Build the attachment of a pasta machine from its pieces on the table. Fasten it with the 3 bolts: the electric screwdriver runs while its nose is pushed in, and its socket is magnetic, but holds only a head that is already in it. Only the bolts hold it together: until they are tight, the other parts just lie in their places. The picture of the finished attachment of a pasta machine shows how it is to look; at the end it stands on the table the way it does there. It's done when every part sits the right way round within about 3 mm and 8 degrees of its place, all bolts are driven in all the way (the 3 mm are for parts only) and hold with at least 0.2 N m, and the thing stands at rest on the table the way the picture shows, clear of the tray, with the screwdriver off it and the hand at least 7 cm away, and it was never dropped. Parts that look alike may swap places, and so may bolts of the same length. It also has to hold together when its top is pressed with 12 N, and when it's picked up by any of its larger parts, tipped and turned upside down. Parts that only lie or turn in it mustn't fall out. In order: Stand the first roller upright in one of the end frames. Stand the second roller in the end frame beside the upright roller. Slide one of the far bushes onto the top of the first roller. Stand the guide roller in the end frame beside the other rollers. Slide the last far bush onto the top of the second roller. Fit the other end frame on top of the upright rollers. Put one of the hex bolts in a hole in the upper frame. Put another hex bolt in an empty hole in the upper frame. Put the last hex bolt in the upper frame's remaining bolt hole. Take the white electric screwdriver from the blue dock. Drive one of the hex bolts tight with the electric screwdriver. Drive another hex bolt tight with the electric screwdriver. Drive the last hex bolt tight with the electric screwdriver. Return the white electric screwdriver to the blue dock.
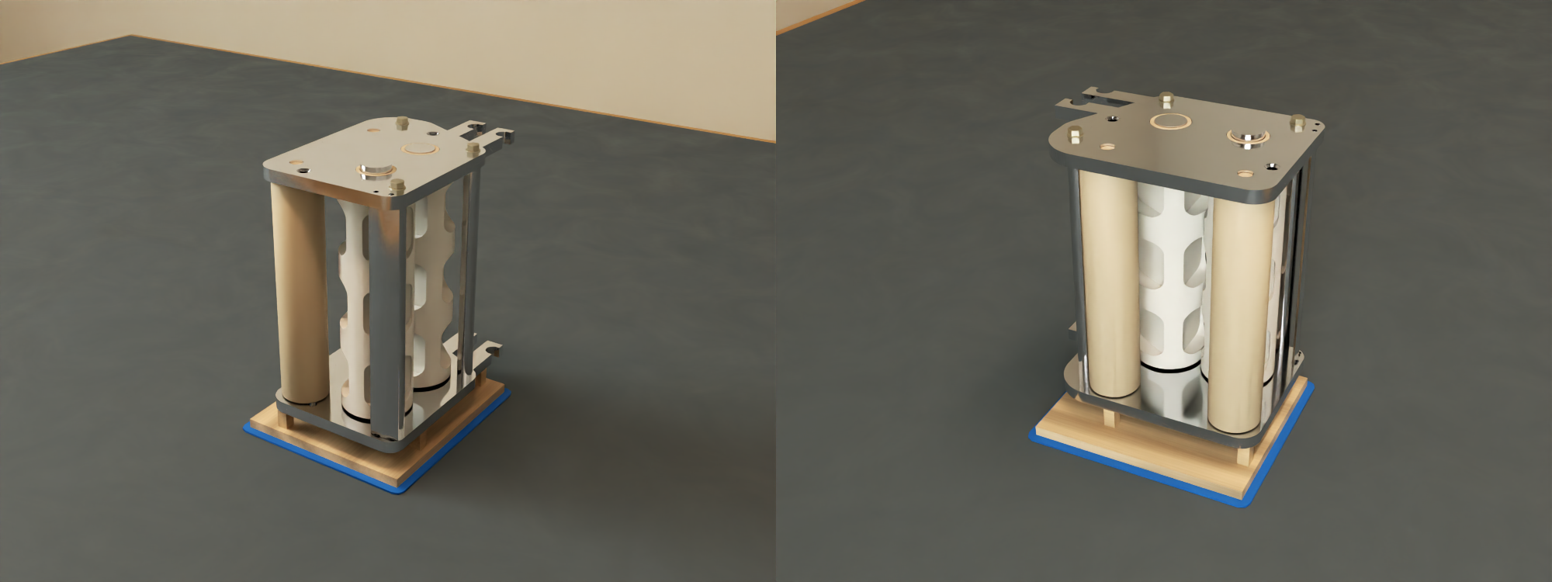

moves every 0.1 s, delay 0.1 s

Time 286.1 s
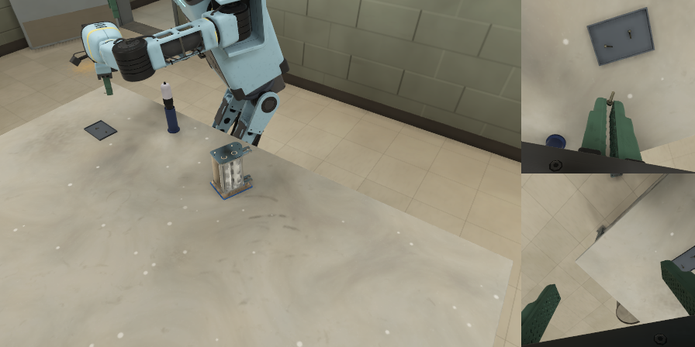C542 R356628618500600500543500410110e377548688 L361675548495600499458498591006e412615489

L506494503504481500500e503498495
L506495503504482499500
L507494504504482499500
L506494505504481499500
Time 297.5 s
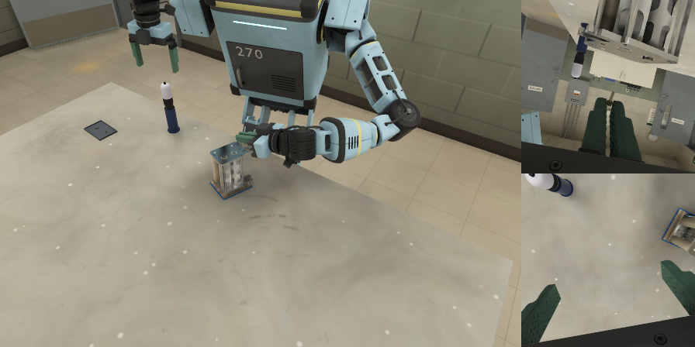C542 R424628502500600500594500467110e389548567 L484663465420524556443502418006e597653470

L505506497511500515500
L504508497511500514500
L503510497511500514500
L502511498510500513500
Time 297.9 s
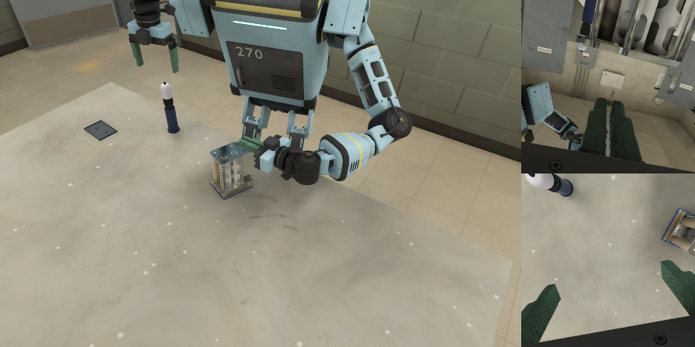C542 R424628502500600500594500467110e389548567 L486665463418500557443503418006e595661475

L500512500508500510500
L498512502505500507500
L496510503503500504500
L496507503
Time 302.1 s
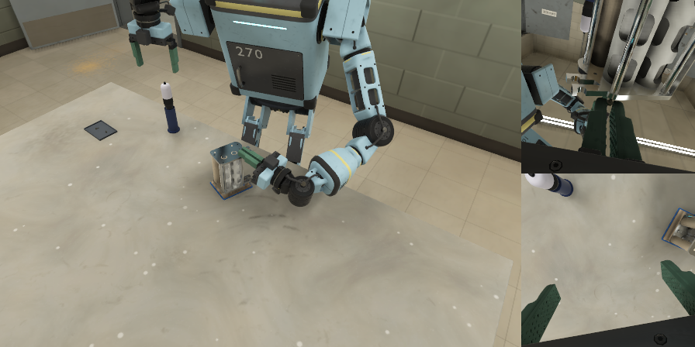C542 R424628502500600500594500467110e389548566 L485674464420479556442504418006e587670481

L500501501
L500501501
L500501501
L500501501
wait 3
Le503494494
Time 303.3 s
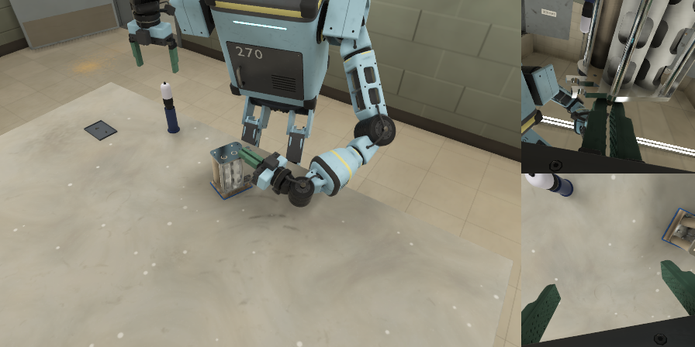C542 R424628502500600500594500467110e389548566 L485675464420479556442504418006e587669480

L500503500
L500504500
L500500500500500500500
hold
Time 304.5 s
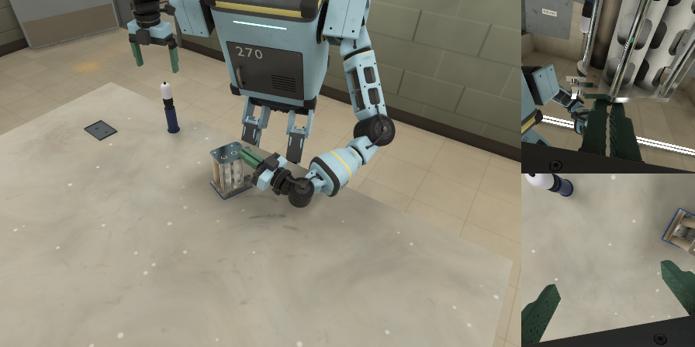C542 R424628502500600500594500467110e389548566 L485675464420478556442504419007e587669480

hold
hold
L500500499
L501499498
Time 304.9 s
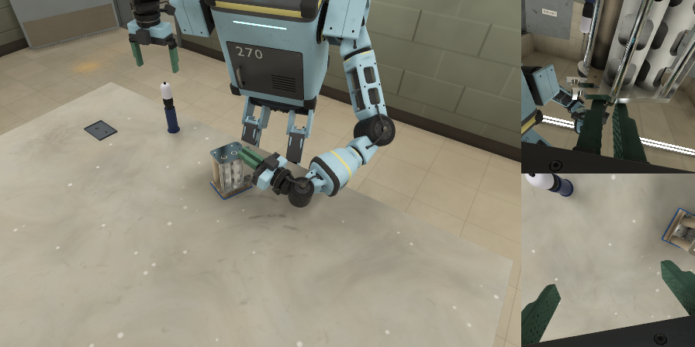C542 R424628502500600500594500467110e389548566 L485675464420478556442504419012e587669480

L503497498500500500506
L506495496
L509492494500500500512
L512487491
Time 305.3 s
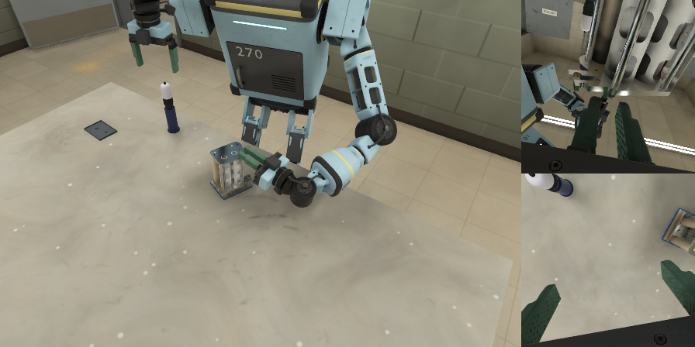C542 R424628502500600500594500467110e389548566 L487674463420478556442504419025e588668480

L514484490
L513482490
L511484491
L508488494
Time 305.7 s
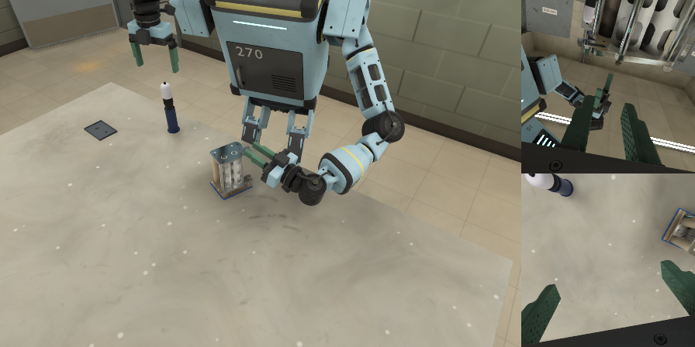C542 R424628502500600500594500467110e389548566 L492667459420478556442504418030e592665478

L505493497
L502496499
hold
hold
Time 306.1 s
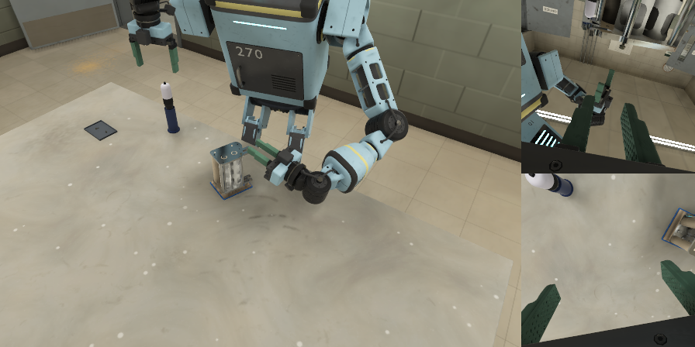C542 R424628502500600500594500467110e389548566 L494664457420478556442504419030e594663477

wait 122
R499500500500502500500e497503501
R497500501500506500496e494506502
R493500503500510500500e490509505
R490500505499513500495e489510508
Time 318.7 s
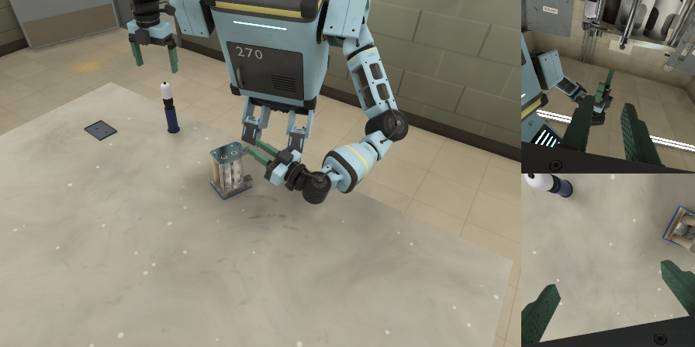C542 R423628502500600500593500463109e388550567 L494664457420478556442504419030e595663477

R488501506499516501500 L500501500
R487501506500518501500 L500501500
R486500506500519500500
R485500506499519500497
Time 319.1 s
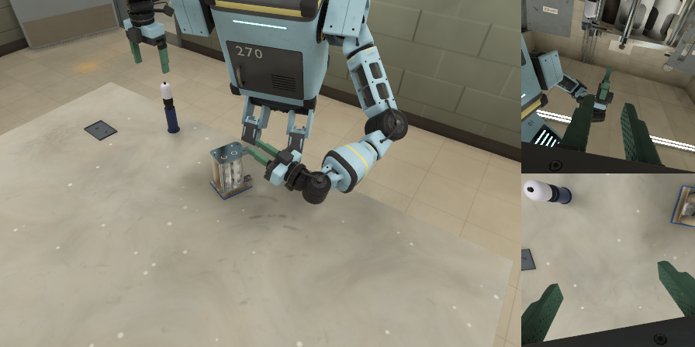C542 R418628504499600499582500443104e385552571 L494664457420478556442504419030e594663477

R484501507499519501507
R484502508499519501500
R484502508499519500500
R484502508499519500497
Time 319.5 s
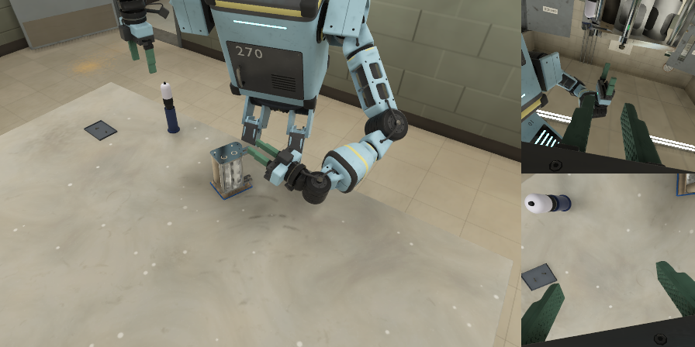C542 R411628507498600498562500422101e384553577 L494664457420478556442504419030e594663477

R483502508500519500500
R483503508500519500505
R483504508499519501500
R483504508499519501500
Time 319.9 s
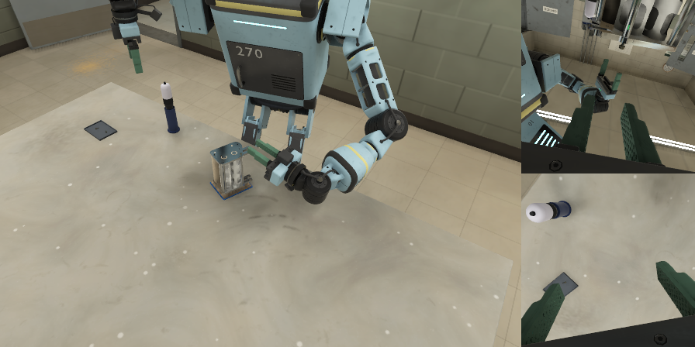C542 R404629511498600498537499407101e382556583 L494664457420478556442504419030e594663477

R483504508499519500500
R482504508499519500497
R482504508499519500500
R483505508499519500500
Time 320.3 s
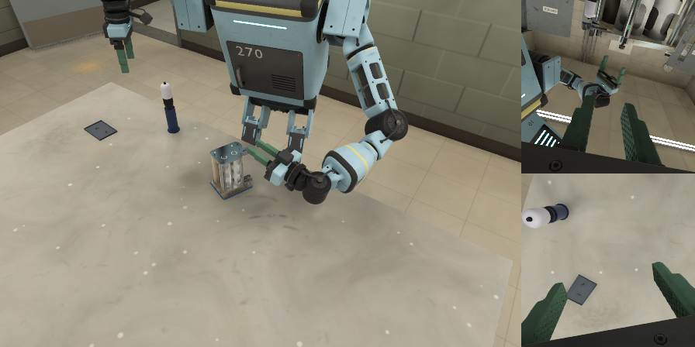C542 R396631514497600497509497400093e381558589 L494664457420478556442504419030e594663477

R483505507499519500500
R483506507499519500497
R483507508499519500500
R482507509499519500500
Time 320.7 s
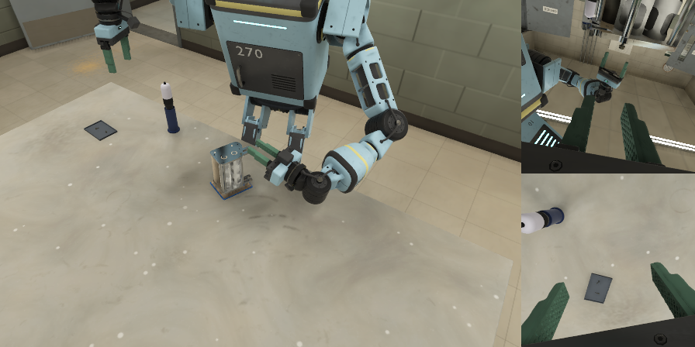C542 R389633517497600496480496402090e381560594 L494664457420478556442504419030e594663477

R481507508499519500500
R481508508498519500497e504499507
R482509508499519500507
R482509508499519500500
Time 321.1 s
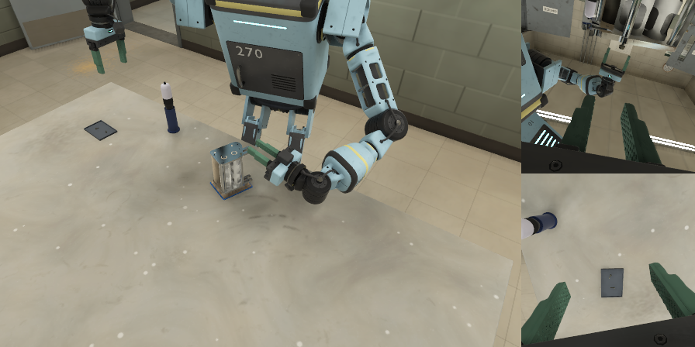C542 R381637521496600495453494412087e382561598 L494664457420478556442504419030e594663477

R482510508498519500500
R482510508498519500500
R482512509499519499500
R482514508499519499503
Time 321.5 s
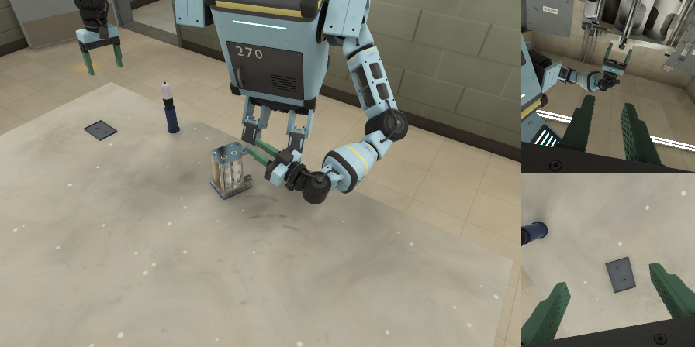C542 R373641524495600494430493429087e383561600 L494664457420478556442504419030e594663477

R483515507498519500500
R483515508498519500496
R483515509498519500500
R484517509498519499500
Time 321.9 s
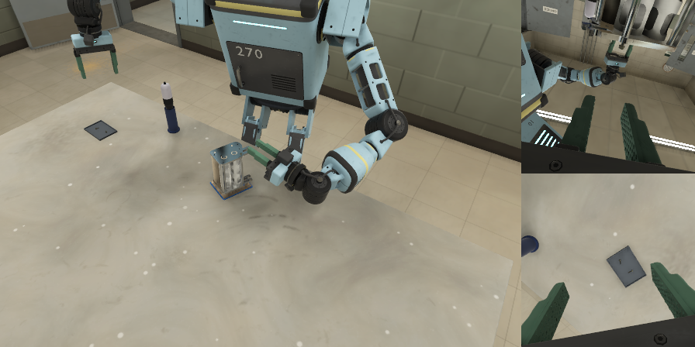C542 R365648528494600493411492456086e383561601 L494664457420478556442504419030e594663477

R484519508499519499500
R483521508499519499500
R482523508498519499500
R483524508498519499500
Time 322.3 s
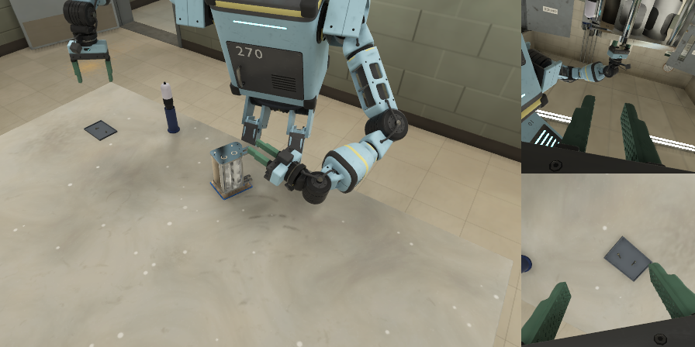C542 R358656532494600493402493480086e381563600 L494664457420478556442504419030e594663477

R483525507498519500500
R484526507498519500500
R485528507498519499500e492510492
R485530508498519499500
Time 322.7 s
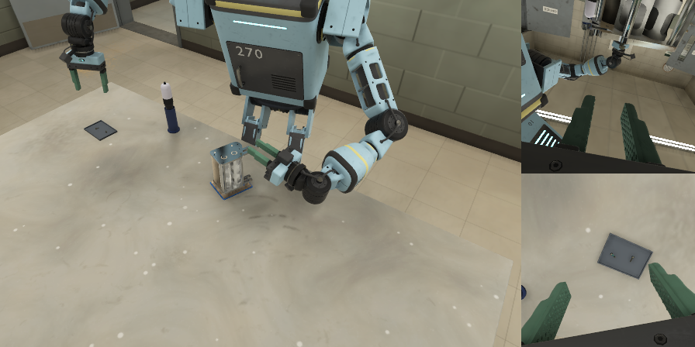C542 R351667535493599492401494509086e378567598 L494664457420478556442504419030e594663477

R484532507498518499500
R484533507498518499500
R484537507498519499500
R485538507498519499500
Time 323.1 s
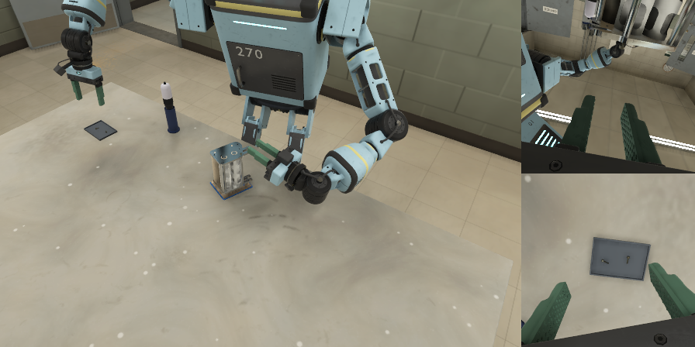C542 R344680538493599491407497536086e373574595 L494664457420478556442504419030e594663477

R488536506498517499500
R491531505498514499500
R493523503498509500500
R496515501499506500500
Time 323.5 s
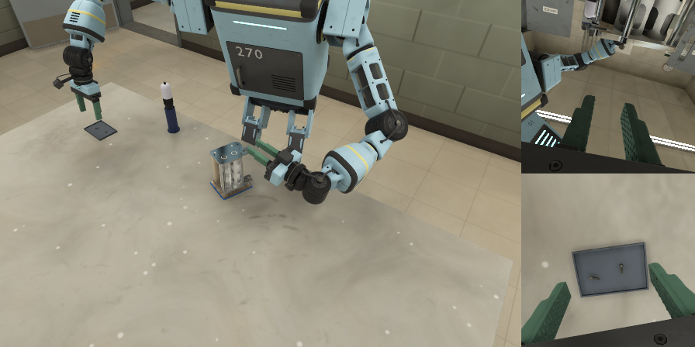C542 R339696541493599490419500559086e369586593 L494664457420478556442504419030e594663477

R498508500
R500502500
hold
hold
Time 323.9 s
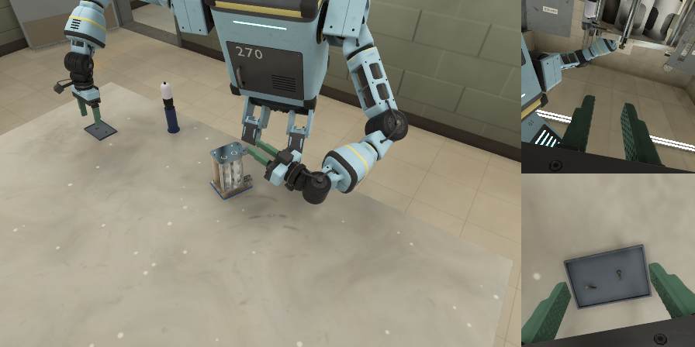C542 R338700541492599490422501563086e368590594 L494664457420478556442504419030e594663477

R500500500
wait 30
R500501500500500500482
R500502500501500500500
R499504501502500499468
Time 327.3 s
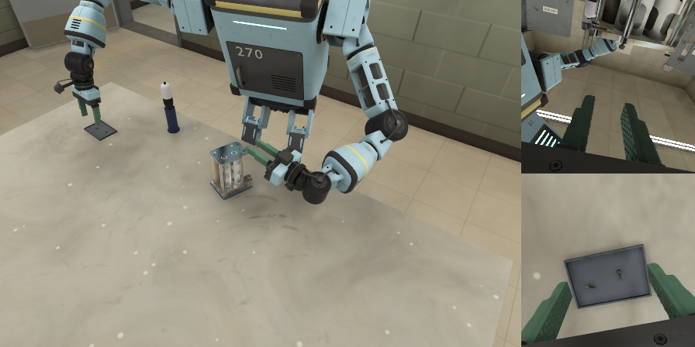C542 R338700541492599490422500563076e368590594 L494664457420478556442504419030e594663477

R499506502502500498500
R499509502502499498480
R498511502503499498500
R497512503503499498480
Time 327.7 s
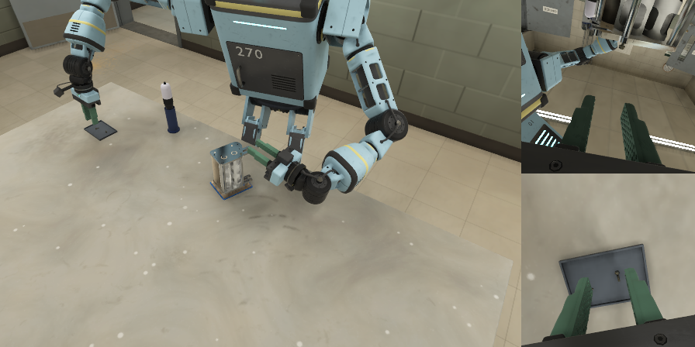C542 R338703542495600493421500562034e367594594 L494664457420478556442504419030e594663477

R497511503503500497500
R497511502503500497494
R498512502503499498500
R499512503503499499500
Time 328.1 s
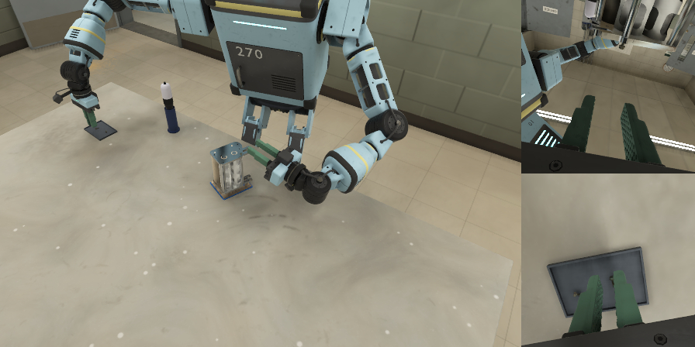C542 R336709543499600498421501561014e367606596 L494664457420478556442504419030e594663477

R499511502502500499500
R499509501
R500507500
R500504499500500500500
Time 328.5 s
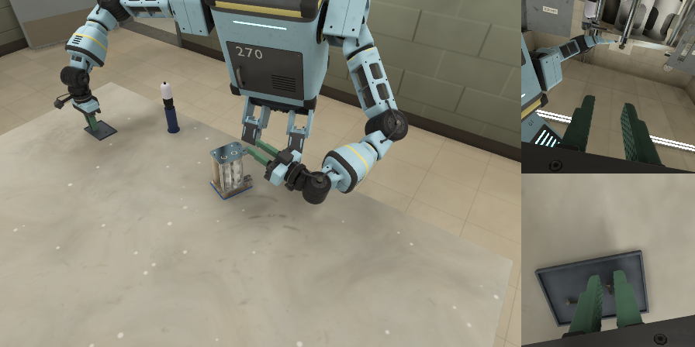C542 R336713544500600500421500561014e367612598 L494664457420478556442504419030e594663477

hold
hold
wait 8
R500501500
R501502500
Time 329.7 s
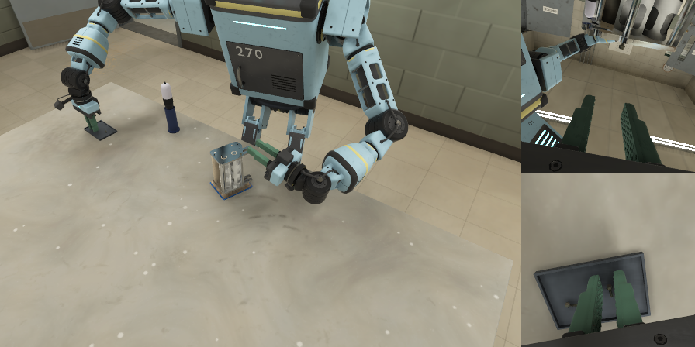C542 R336713543501600500421500561014e368614598 L494664457420478556442504419030e594663477

R501502500
hold
hold
R500500500500500500486
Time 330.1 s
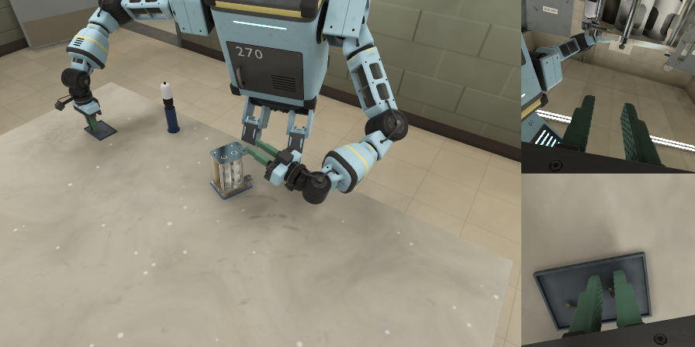C542 R336714543501600500421500561014e368615598 L494664457420478556442504419030e594663477

hold
hold
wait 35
R500498500
R500495500
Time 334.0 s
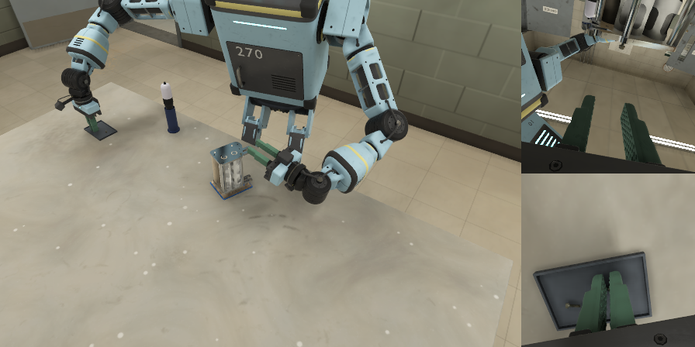C542 R336714543501600500421500561006e368614598 L494664457420478556442504419030e594663477

R501490499500499499500
R503485497500497499500
R508479494501494498500
R515476491502491496500
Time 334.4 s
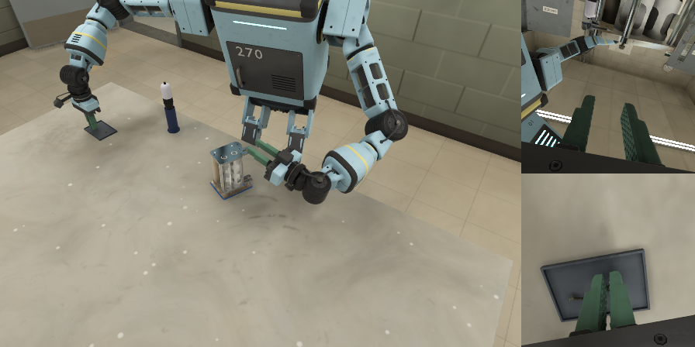C542 R337710543501600500420501560006e367610597 L494664457420478556442504419030e594663477

R520475487501487495500
R524477483501484494500
R528479481501483494500
R530482482501483493500
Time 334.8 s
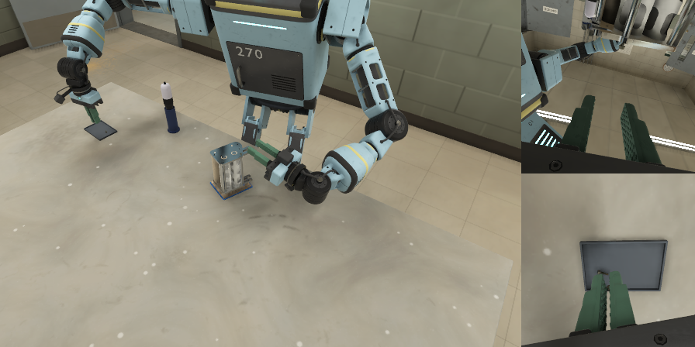C542 R345700537507600503410505544006e367603596 L494664457420478556442504419030e594663477

R529483482501483493500
R528483481500483493500
R529484481500483493500
R530485480499483493500
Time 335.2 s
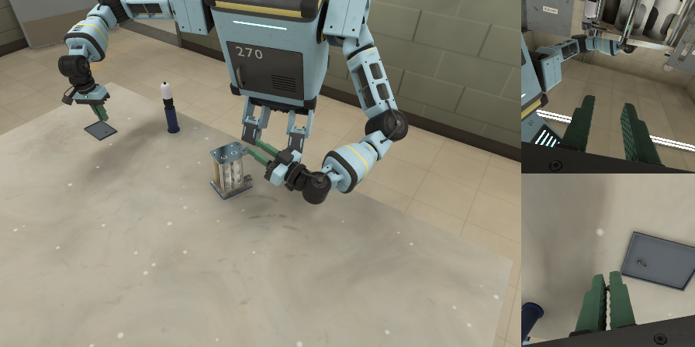C542 R358692529516598507403514519006e368616598 L494664457420478556442504419030e594663477

R531486479499483492500
R531487479499483492500
R532489478498483492500
R533490477498484492500
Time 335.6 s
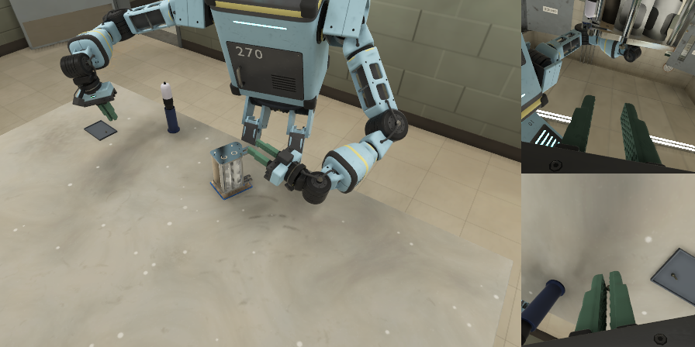C542 R371685520525596511403525494006e369631591 L494664457420478556442504419030e594663477

R533491477498484492500e501513473
R533492478497484492500e499503474
R534491478496484491500e499500475
R534492479496484491500e500501474
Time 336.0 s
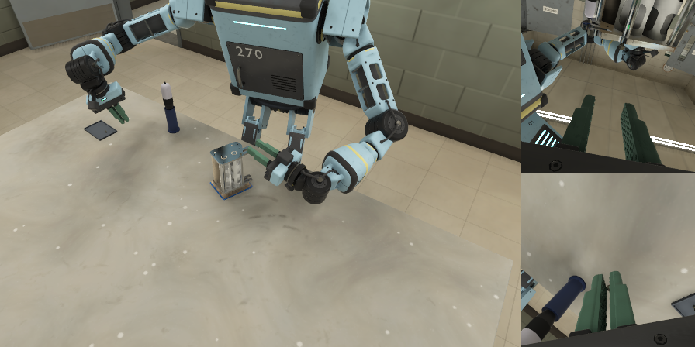C542 R385681511532594514412535469006e370637580 L494664457420478556442504419030e594663477

R533493478496484491500e501502473
R533494477495485491500e504504471
R534493476495485491500e505504471
R534494477495485491500e506504471
